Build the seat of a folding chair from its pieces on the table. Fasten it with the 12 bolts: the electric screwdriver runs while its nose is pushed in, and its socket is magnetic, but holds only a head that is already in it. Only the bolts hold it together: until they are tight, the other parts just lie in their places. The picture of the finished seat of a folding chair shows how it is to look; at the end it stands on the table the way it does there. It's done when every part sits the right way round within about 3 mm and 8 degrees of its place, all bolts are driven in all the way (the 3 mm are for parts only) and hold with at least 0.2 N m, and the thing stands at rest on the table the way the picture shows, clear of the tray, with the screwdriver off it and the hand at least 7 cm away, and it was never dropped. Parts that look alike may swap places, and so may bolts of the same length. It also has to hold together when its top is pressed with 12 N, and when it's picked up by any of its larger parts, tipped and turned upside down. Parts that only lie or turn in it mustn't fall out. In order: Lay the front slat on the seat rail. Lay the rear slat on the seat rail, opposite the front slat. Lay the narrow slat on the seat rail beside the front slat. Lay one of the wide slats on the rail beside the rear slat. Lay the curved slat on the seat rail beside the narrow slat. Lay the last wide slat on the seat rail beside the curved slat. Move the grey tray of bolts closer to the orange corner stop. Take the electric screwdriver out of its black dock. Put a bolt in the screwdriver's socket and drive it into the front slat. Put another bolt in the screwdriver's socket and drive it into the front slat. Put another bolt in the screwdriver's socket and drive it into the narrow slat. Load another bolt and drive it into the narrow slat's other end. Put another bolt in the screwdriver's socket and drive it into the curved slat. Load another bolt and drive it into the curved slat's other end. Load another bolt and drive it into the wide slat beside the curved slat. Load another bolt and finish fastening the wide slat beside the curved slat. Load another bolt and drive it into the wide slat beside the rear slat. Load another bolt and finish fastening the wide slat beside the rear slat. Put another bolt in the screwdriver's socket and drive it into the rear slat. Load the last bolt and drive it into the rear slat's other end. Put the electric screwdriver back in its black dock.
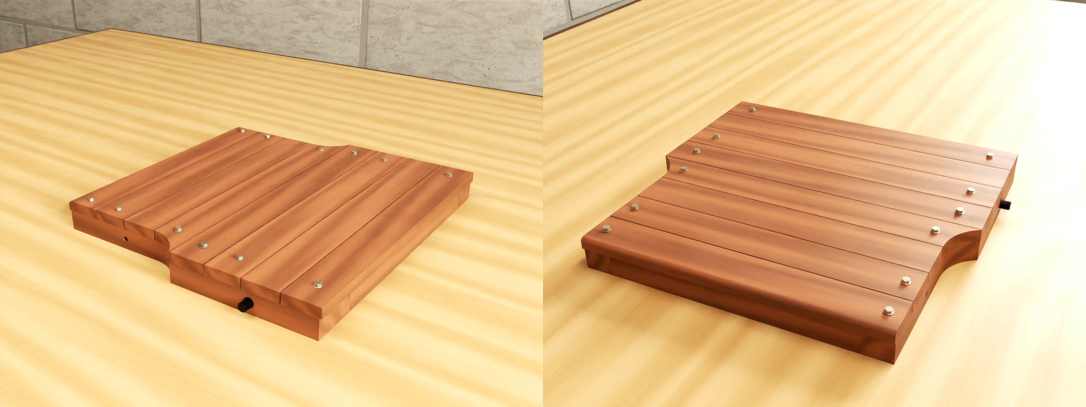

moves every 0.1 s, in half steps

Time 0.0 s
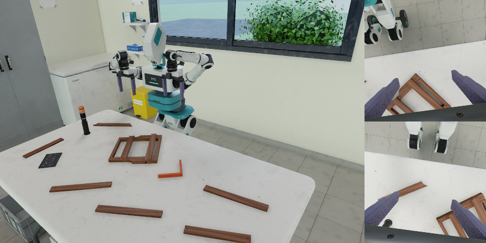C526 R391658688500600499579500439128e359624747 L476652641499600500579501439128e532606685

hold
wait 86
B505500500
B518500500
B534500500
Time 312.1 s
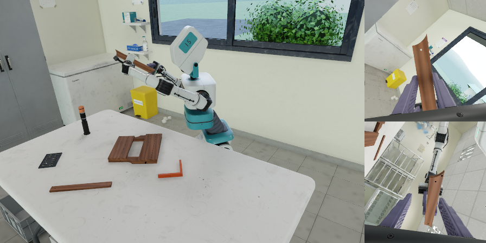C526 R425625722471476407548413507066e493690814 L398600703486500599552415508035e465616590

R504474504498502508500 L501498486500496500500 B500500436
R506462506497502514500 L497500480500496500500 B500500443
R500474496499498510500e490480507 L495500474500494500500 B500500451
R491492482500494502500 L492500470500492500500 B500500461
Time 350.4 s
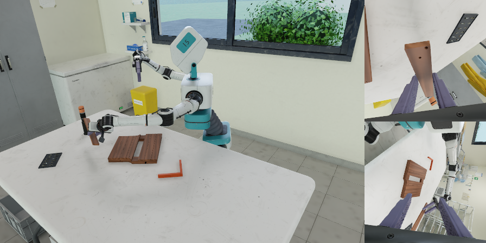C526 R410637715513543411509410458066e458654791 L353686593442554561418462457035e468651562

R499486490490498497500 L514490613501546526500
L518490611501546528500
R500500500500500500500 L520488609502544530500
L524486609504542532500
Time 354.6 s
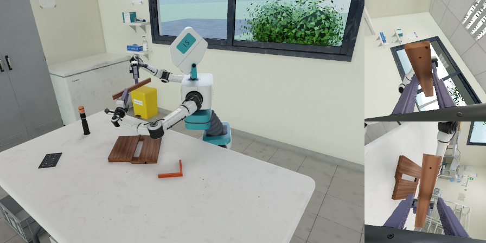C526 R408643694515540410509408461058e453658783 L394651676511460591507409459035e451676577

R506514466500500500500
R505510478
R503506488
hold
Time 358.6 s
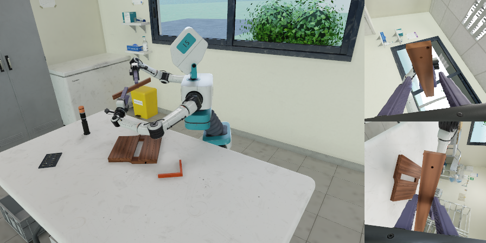C526 R409645690515540410509408461035e453660781 L394651676511461591507409460066e451676577

hold
hold
L500502492
L499510476
L494522454
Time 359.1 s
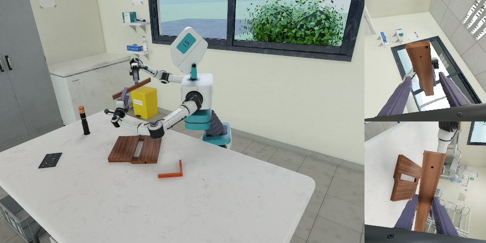C526 R409645690515540410509408461035e453660781 L394652674511461591507409460066e452676576

L492530429
L492530425
L493524442
L496514466
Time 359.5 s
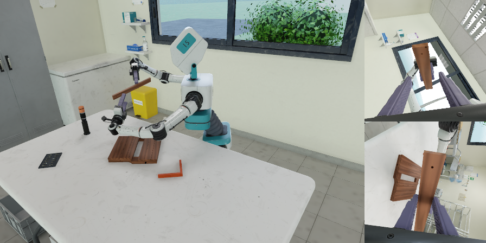C526 R409645690515540410509408461035e453660781 L392658659511461591507409460066e455677573

hold
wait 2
L500500500
hold
hold
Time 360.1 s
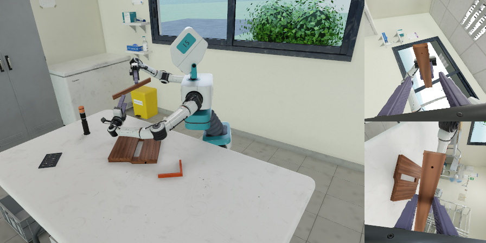C526 R409645690515540410509408461035e453660781 L392658658511461591507409460066e455678573

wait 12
B500500501
R500500496 L500500496 B500500507
R501500488500496500500 L503500484500496502500 B500500516
R499500474500494500500 L508500470500494502500 B500500526
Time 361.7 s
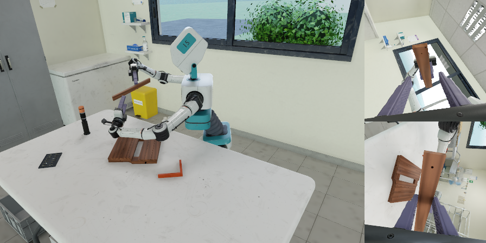C526 R409645685520540411510408461035e450659778 L393658651507461592510409460066e459677571

R502500466500492500500 L510500462500492500500 B500500535
R502500466500492500500 L510500462500492500500 B500500543
R504498468500494500500 L512500465500492500500 B500500551
R506498470500494502500 L514500467502494500500e529486481 B500500558
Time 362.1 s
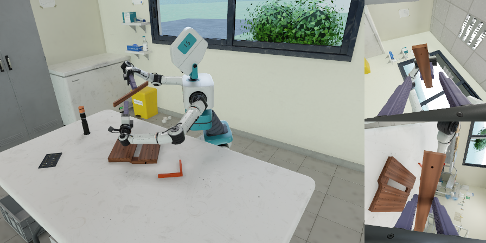C526 R411645661537540416518409464035e437658761 L403658625488461591518409463066e481676559

R505500472500494502500 L516500471502494500500 B500500564
R505500474500494500500 L515500473500494500500 B500500570
R507500476500494500500 L515500477500496500500 B500500574
R509500482500496500500 L513498481500496500500 B500500577
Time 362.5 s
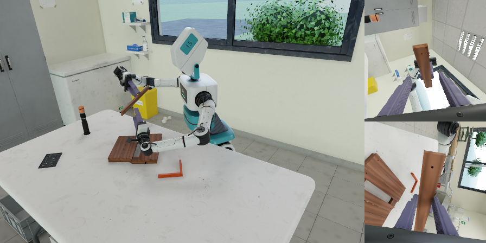C526 R422645632557541429527409470035e424656734 L423658595466460585527409468066e515673550

R507500488500498500500 L511500489500496500500 B500500579
R505498490500498500500 L510500493 B500500581
R504500492 L508500494 B500500581
B500500580
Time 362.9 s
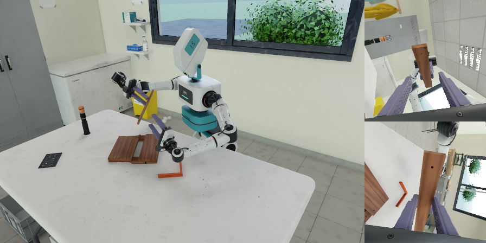C526 R440645606574541446534409477035e417655705 L450658571445461573534409476066e551673551

R498500502 L498500502 B500500577
R496498506498502500500 L494500504 B500500573
R492498508 L488500505500502500500 B500500569
R487500509500504500500 L483500509500504500500 B500500564
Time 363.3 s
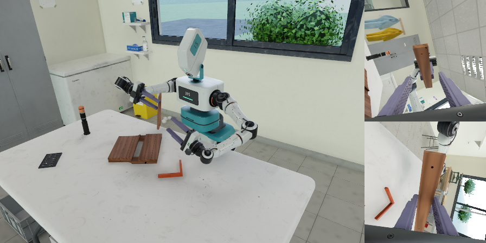C526 R458645590583541463538409485035e415655681 L476658558431461560538409484066e580673560

R485500509500504500500 L482500509500504500500 B500500557
R483500513500506500500 L478500509500506500500 B500500550
R479500515500506500500 L473498511500506500500 B500500542
R475500515500506500500 L469500510500506500500 B500500534
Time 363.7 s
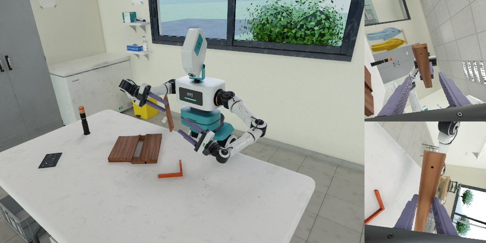C526 R469645583587541471540409489035e414657667 L489658553425461553539409488066e594675568

R473498515500508498500 L465500510500508500500 B500500525
R471498517498508498500 L463500512500508500500 B500500515
R469500518498508500500 L461500512500508500500 B500500506
R471500519500508500500 L463500510500508500500
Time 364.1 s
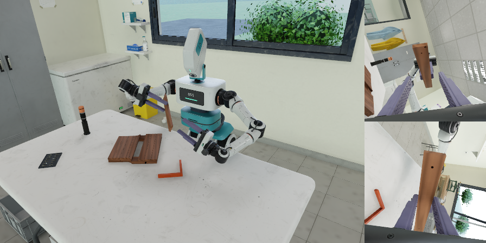C526 R467645585586541469539409489035e410659667 L487658554426461555539409487066e593677568

R477500513500506500500 L472500509500506500500
R488500507 L482500507
hold
R498498502 L498500500500500500500
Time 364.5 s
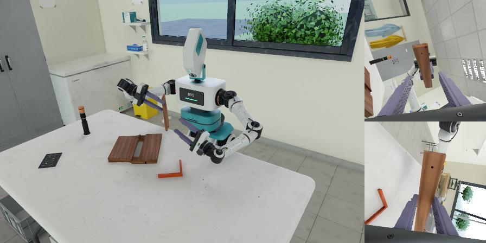C526 R464645586585541467539409488035e408660670 L483658555427461556539409486066e588678567

hold
R500500500
hold
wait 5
R496504502500500502500
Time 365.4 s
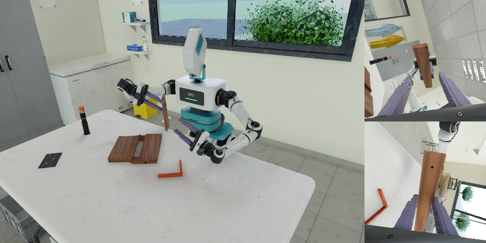C526 R464645586585541467539409488035e408660670 L483658555427461556539409486066e588678567

R490514505498502508500
R479530511493504516500
R465552518491504526500
R453570524488504535500
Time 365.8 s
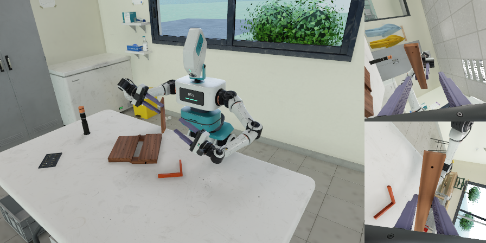C526 R459652588579549463549413491035e405661675 L483658555427461556539409486066e588678567

R442580529486506543500
R434588533485506549500
R430590532487504551500
R430590532489502552500
